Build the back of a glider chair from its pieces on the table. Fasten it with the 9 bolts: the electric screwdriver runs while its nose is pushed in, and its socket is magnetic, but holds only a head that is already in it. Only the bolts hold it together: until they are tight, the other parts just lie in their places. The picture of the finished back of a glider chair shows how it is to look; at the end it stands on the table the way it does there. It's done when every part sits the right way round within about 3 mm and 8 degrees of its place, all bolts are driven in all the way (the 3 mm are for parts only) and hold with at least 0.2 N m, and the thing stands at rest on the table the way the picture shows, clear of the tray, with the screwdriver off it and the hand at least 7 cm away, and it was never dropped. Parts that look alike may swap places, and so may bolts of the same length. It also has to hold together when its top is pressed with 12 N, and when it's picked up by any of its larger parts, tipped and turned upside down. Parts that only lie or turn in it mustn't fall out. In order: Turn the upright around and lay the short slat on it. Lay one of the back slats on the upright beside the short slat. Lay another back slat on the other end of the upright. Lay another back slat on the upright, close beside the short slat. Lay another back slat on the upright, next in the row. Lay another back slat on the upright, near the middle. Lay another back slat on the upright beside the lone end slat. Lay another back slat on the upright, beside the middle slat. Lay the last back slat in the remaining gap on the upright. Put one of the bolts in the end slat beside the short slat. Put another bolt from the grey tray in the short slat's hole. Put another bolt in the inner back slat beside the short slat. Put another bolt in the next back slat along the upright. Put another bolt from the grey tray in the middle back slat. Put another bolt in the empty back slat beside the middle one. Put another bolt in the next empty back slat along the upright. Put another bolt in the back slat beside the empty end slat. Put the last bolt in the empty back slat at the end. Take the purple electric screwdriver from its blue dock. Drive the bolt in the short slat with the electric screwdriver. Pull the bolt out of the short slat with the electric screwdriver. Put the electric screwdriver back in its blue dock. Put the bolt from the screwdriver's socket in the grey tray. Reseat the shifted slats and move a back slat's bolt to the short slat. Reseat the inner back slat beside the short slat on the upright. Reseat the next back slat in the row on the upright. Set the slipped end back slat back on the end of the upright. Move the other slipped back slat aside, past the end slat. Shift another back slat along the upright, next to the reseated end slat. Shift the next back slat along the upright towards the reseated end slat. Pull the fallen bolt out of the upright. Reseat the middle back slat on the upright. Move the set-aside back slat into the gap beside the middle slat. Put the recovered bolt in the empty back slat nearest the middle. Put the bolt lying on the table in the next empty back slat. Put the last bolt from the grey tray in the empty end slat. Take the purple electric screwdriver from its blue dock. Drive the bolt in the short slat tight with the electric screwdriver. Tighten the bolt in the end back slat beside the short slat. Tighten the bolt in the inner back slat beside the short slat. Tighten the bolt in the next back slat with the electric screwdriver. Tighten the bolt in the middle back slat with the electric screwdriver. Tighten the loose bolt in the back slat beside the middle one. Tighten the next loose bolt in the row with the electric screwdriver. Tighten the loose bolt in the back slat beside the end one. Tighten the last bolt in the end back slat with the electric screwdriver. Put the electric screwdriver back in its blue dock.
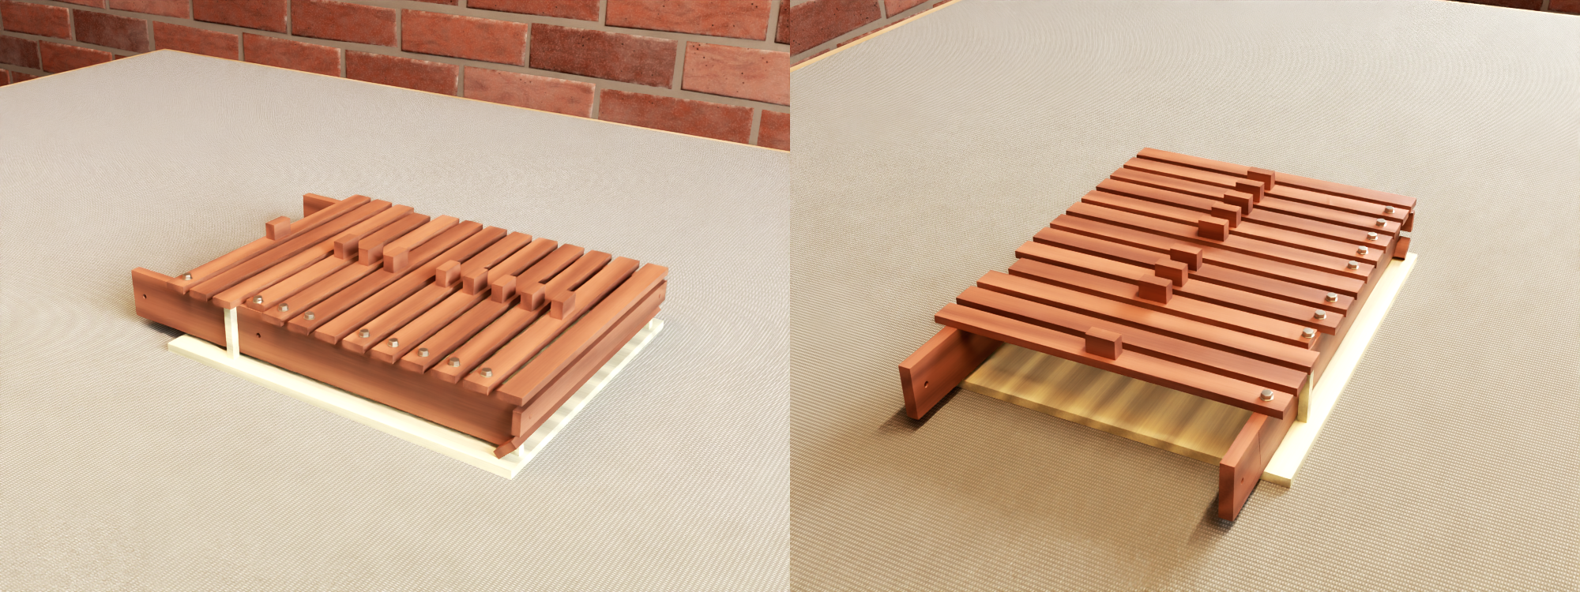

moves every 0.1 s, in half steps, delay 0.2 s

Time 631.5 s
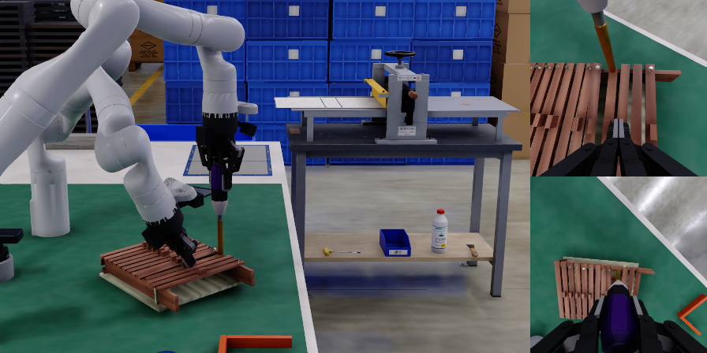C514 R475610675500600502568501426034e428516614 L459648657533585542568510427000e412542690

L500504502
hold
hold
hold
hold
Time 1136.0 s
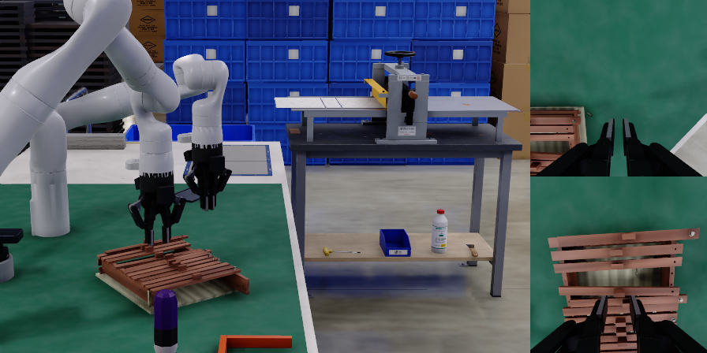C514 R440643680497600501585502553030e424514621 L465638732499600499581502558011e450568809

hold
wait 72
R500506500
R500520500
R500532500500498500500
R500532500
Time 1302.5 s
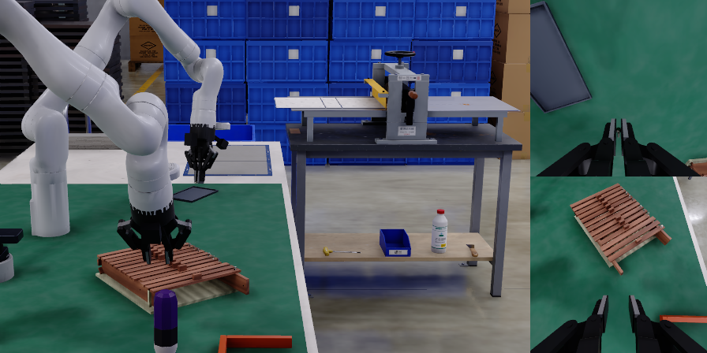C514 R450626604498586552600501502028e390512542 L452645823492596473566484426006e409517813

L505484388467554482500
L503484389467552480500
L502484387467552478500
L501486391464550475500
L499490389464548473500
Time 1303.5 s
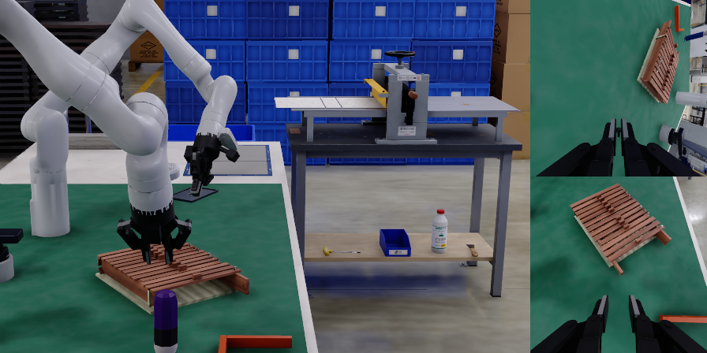C514 R450626604498586552600501502028e390512542 L454638764482572433467431435006e412527823

L493502408462536461500
L494504414462534461500
L495508422460532459500
L496512426460528457500
L498512430459524455500
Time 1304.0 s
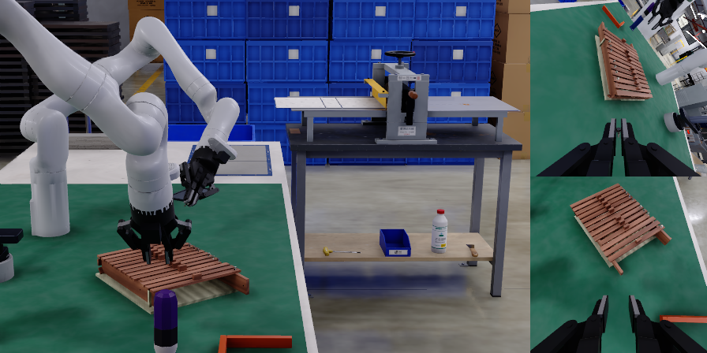C514 R450626604498586552600501502028e390512542 L452638740477553418427435479006e418545834

L499512434459524453500
L498514440459520453500
L498516440459518453500
L494520444463514455500
L493522447468510460500
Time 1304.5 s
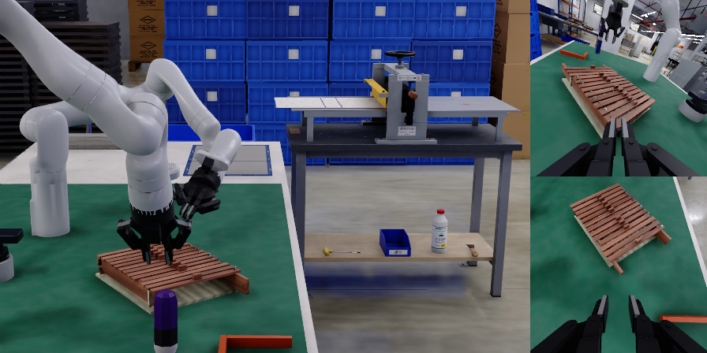C514 R450626604498586552600501502028e390512542 L452641724475532409406467514006e425575843

L494522458478506475500
L496518470490504489500
L498512484497500496500
L497508492
hold
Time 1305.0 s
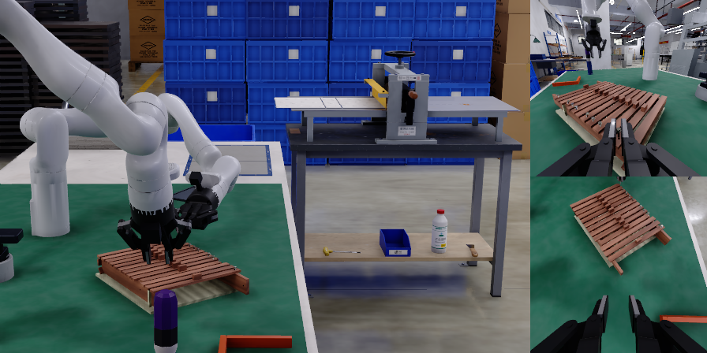C514 R450626604498586552600501502028e390512542 L450647711474517405404501527006e428601843

L500502500
hold
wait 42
L500504500
L500508498
L500508498
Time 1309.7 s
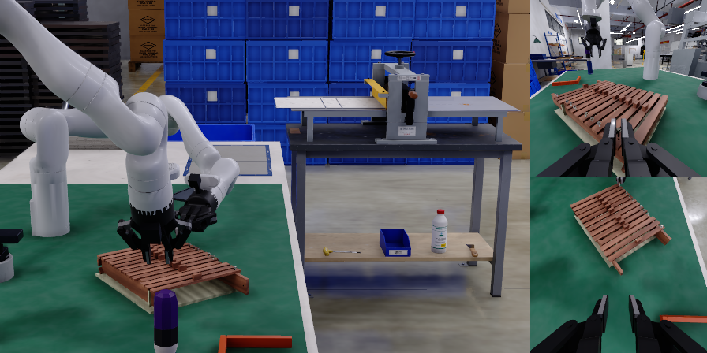C514 R450626604498586552600501502028e390512542 L450648710474517405404501526006e428602842

L500504498
hold
L502502500
hold
L500500502
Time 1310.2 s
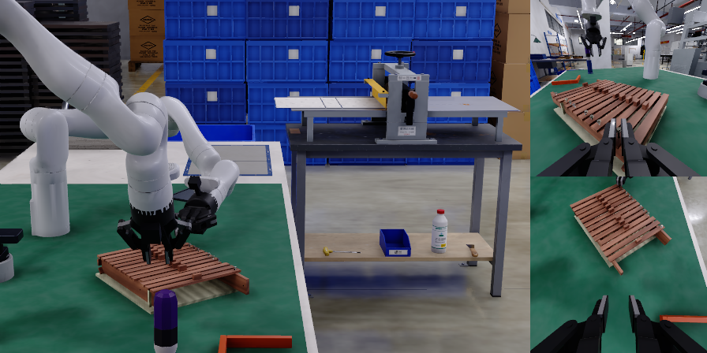C514 R450626604498586552600501502028e390512542 L450649710474517405404501526006e428603842

L496500503
hold
L498500500
L500500498
hold
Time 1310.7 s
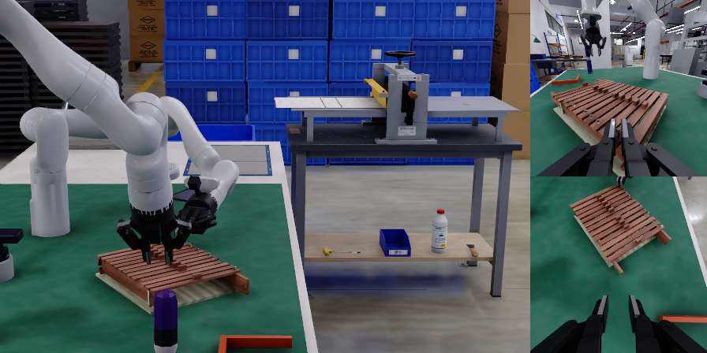C514 R450626604498586552600501502028e390512542 L450650710474517405404501526006e428603842

L500500498
L502500498
hold
L502500500
L502500502
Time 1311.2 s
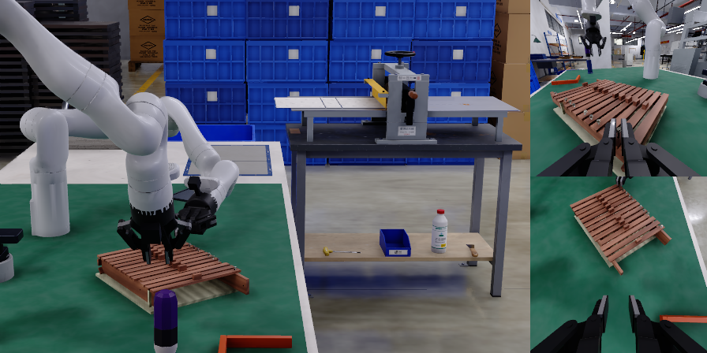C514 R450626604498586552600501502028e390512542 L450650710474517405404501526006e428603842

L500502502
L498504502
L498506500
L498506500
L500504500
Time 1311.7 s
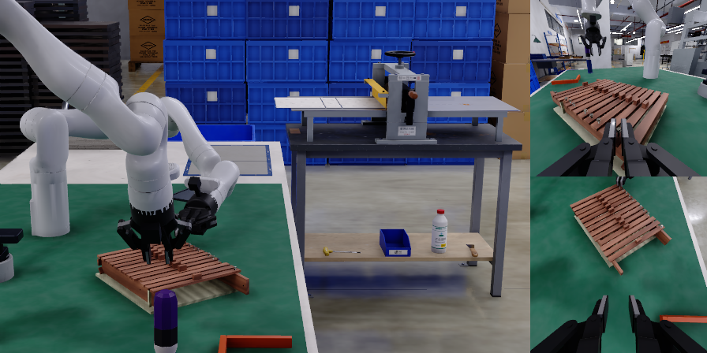C514 R450626604498586552600501502028e390512542 L450650710474517405404501526006e428603842

L500502500
hold
hold
hold
hold
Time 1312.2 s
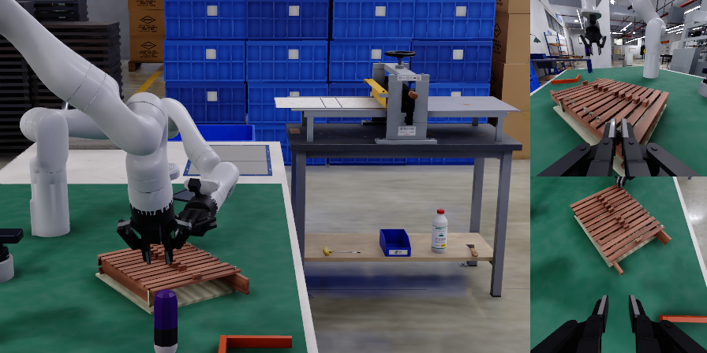C514 R450626604498586552600501502028e390512542 L450651710474517405404501526006e428604842

hold
hold
hold
hold
hold
hold
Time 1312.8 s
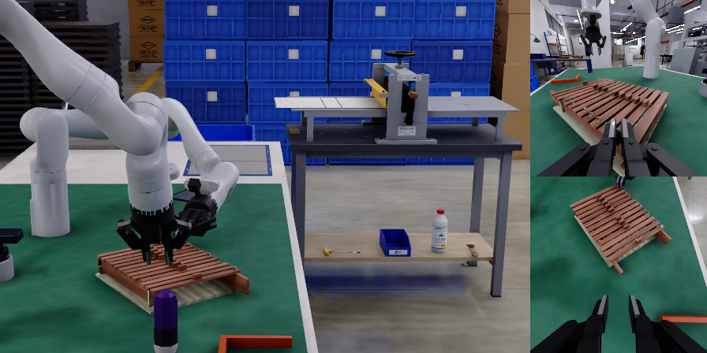C514 R450626604498586552600501502028e390512542 L450651710474517405404501526006e428604842

hold
hold
hold
hold
hold
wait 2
